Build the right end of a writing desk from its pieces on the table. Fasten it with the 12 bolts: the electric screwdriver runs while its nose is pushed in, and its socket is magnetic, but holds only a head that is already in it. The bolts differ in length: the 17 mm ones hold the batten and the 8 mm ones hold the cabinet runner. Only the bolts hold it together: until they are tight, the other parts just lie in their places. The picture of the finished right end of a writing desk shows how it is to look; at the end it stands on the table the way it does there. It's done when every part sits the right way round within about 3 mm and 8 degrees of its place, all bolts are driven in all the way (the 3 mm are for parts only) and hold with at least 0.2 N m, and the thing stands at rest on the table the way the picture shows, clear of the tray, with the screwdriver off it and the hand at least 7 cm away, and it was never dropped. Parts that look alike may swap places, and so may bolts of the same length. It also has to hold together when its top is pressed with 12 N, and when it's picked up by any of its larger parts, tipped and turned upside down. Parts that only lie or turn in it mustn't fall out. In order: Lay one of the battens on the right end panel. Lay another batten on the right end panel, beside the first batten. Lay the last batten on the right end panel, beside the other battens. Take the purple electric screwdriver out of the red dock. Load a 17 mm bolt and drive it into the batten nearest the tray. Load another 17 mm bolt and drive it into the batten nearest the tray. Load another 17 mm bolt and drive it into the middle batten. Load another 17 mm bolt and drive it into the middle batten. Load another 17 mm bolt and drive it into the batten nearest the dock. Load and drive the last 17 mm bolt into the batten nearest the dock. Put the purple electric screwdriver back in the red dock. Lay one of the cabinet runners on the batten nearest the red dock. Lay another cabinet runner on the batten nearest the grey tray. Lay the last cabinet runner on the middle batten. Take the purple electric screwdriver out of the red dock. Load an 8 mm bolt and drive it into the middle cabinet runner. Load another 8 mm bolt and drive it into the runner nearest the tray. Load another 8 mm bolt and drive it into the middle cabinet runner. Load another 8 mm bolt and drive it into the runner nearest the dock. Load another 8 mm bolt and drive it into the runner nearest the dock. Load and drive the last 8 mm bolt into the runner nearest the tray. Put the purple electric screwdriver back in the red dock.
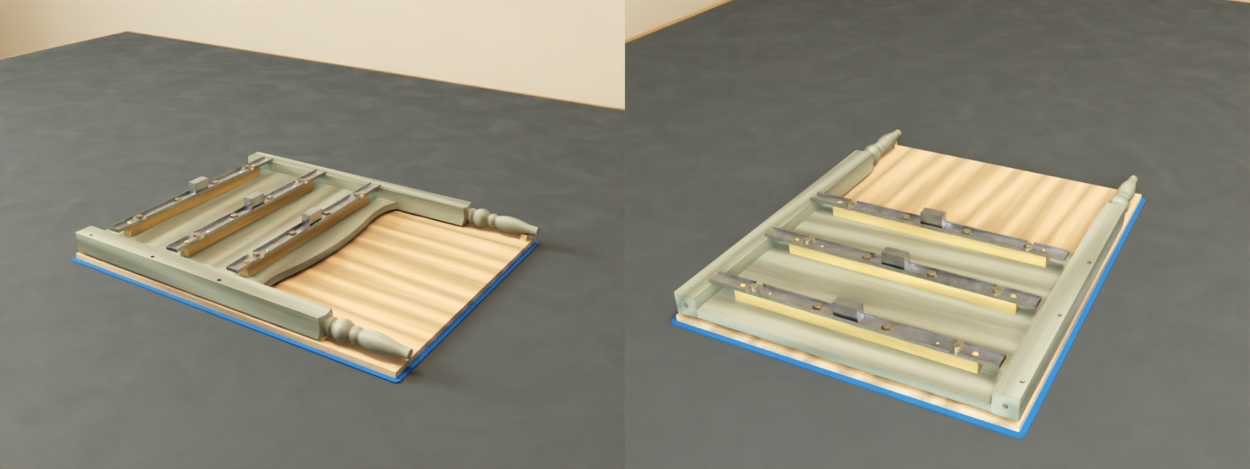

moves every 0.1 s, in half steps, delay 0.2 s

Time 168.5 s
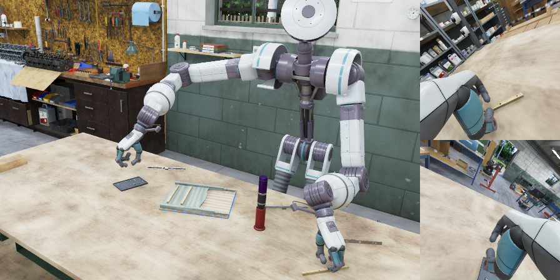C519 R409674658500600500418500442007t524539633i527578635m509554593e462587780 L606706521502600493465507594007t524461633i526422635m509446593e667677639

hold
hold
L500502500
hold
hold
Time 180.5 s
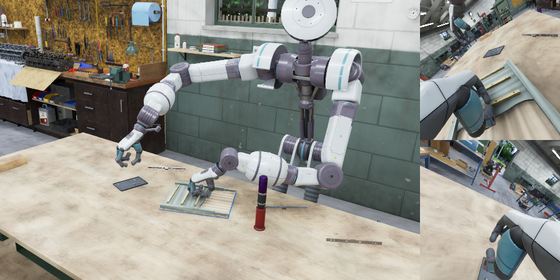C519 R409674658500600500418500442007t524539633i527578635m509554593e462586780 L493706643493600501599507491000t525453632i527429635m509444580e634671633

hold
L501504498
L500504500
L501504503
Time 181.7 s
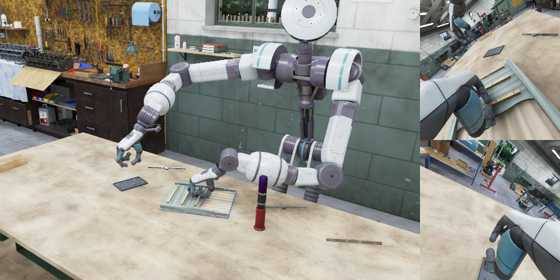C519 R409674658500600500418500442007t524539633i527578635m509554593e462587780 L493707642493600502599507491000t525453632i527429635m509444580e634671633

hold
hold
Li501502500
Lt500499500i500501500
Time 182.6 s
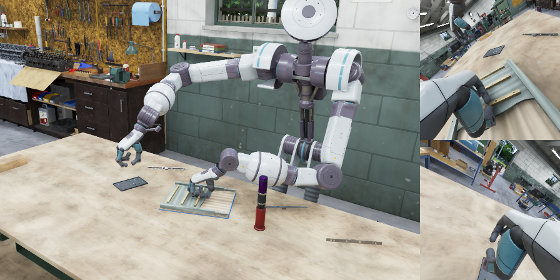C519 R409674658500600500418500442007t524539633i527578635m509554593e462587780 L493707642493600501599507491000t525454632i527429635m509444580e634672635

Lt500504500
Li499497500
Lt500503501
Li500498500
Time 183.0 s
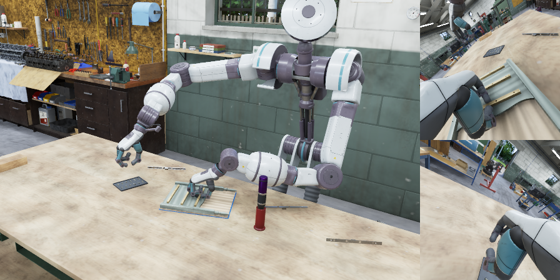C519 R409674658500600500418500442007t524539633i527578635m509554593e462587780 L493707642493600501599507491001t525457632i527426634m509444580e634672635

hold
Lt500501501i500500501
Li500501500
hold
Li500501500e500504509
Lt500503501i500498500m500500501
L502500501t500505502m500501506
L500496500t500506502i500497500m500500507
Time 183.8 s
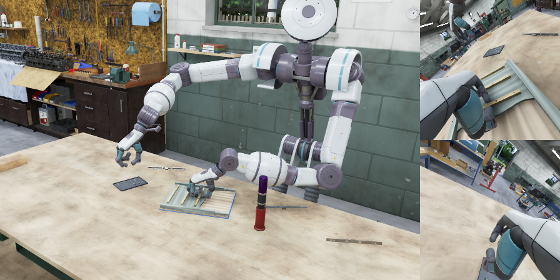C519 R409674658500600500418500442007t524539633i527578635m509554593e462587780 L493707642493600502599507491002t524458632i527425635m509444580e634672636

L500492500m500500507
L498488499t500504502i500499501m500500507
L500478500t499500500m500501506
L496470500t500498499
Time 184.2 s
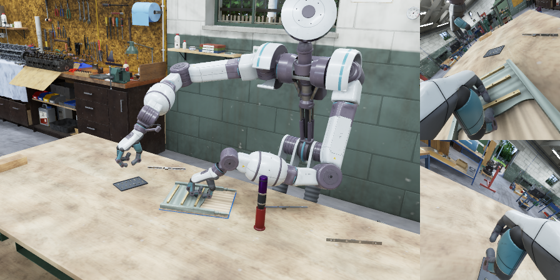C519 R409674658500600500418500442007t524539633i527578635m509554593e462587780 L493706642493600501599507491009t524463634i527422635m509445587e634672635

L483466499
L465466500
L444472497t500499500
L434480496
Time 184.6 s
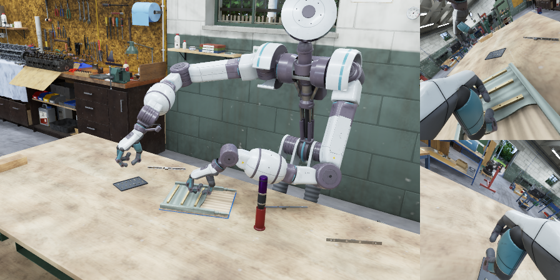C519 R409674658500600500418500442007t524539633i527578635m509554593e462587780 L491699642493600502599507491007t524462633i527422636m509446592e629670634

L440484497
L459488499
L480494500
L496498500
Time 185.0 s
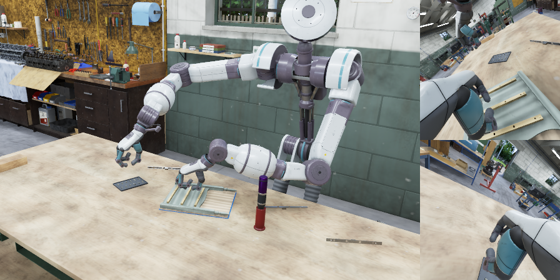C519 R409674658500600500418500442007t524539633i527578635m509554593e462587780 L478695642494600502599506491007t524461633i527422636m509446593e617665634

hold
hold
hold
hold
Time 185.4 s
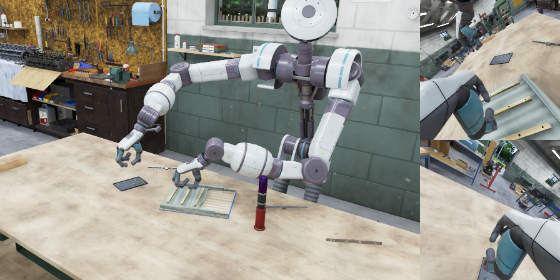C519 R409674658500600500418500442007t524539633i527578635m509554593e462587780 L477695642493600501599507491007t524461633i527422636m509446593e616665635

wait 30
Lt500502503i499497504m499500503
Lt500512512i499485514m499497519
Lt501527519i501465519m498479544
Lt498544516i506456513m500440556
Lt498539508i507468505m501430542
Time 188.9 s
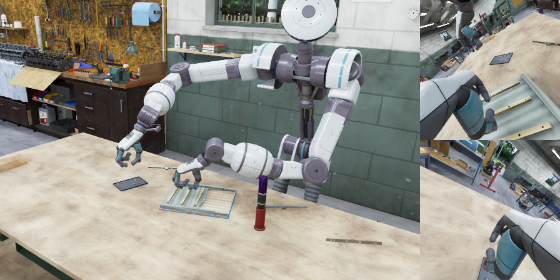C519 R409674658500600500418500442007t524539633i527578635m509554593e462587780 L477695642493600501599507491018t524468641i525413646m508446604e617665635

Lt498526500i506486500m502450518
Lt499511498i503494499m502473502
hold
Li501497499
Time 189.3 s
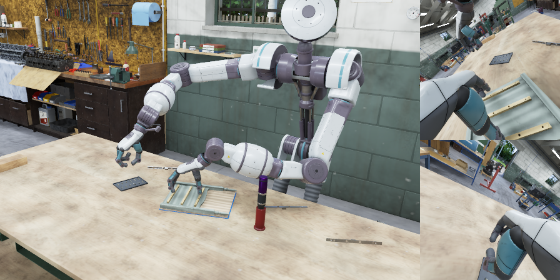C519 R409674658500600500418500442007t524539633i527578635m509554593e462587780 L477695642493600501599507491112t522509653i532374655m508380655e617665635

hold
L500498500t500494502i500502501m500501500
L503490499t500490502i500506501m500505500
L507478494t500488501i500509500m500509500
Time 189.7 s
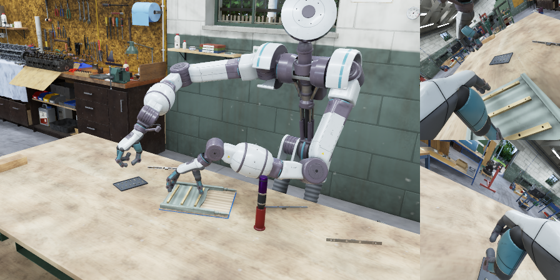C519 R409674658500600500418500442007t524539633i527578635m509554593e462587780 L477695642493600501599507491119t522513652i534372654m509370655e617665635

L516460485500496500500t499488500i500510500m500511500
L526444477500494500500t499491499i500510499m500511500
L539434467501490498500t499491500i500510500m500511500
L549430459501486498500t500491500i500510500m500511500
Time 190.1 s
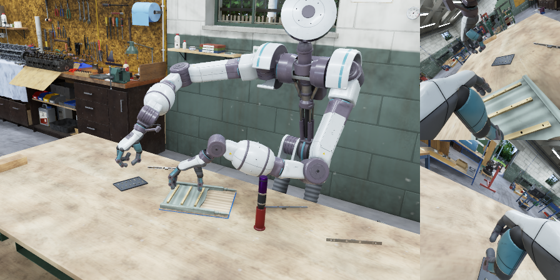C519 R409674658500600500418500442007t524539633i527578635m509554593e462587780 L479688640493600501600507493097t522499654i533383655m509380655e617665633

L556430453501484498500t500489500i500510500m500511500e535484448
L559430452501484498500t500489500i500511500m500511500e540474430
L561432448500484496500t500491500i500510500m500511500e543462420
L562438449502484496500t500498500i500505500m500505500e543462425
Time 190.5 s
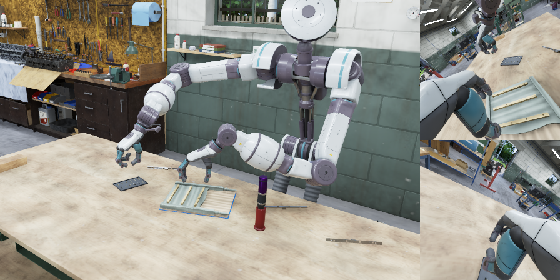C519 R409674658500600500418500442007t524539633i527578635m509554593e462586780 L491672630493600501600507505069t521486653i533397655m509395655e626662622

L563440447502482496500t500499500i500503500m500505500
L566446446502480496500t500502500m500501500
L569448445502480496500t501492499i500505499m500505499
L571450444500480496500t501478497i499512499m499511498
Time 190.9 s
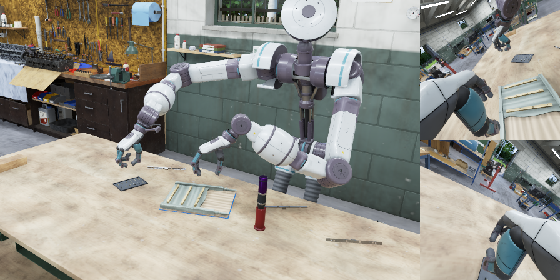C519 R409674658500600500418500442007t524539633i527578635m509554593e462586780 L503661620495600501599505516060t521483653i533403655m509402655e633657612

L573454441500480496500t502469494i499515498m499516496
L573458441501480498500t499505501i501496501m500498501
L573464441501480498500t499516502e553484471
L576470440500478496500i501489501
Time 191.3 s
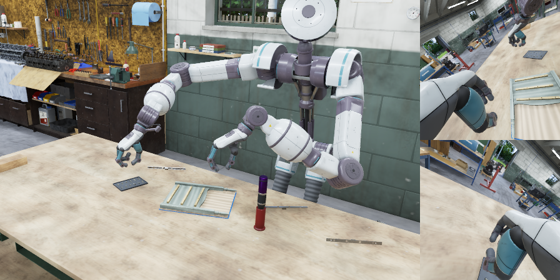C519 R409674658500600500418500442007t524539633i527578635m509554593e462586780 L520649607496600500595504532025t523460650i533415653m508414652e645655606

L576472438500478496500
L576478438502478496500
L577486436502478496500
L578492434500478496500
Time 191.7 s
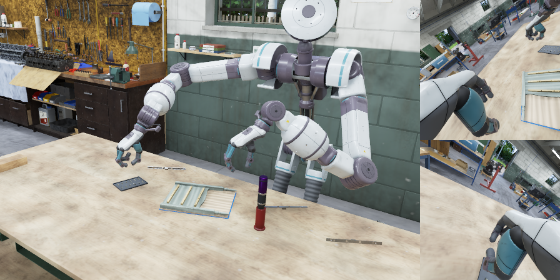C519 R409674658500600500418500442007t524539633i527578635m509554593e462586780 L537643594497600500588503547056t521480653i534404655m509404655e657652601

L581498433500478496500
L580502435499478497500
L570506442499480497500
L559508452499482497500
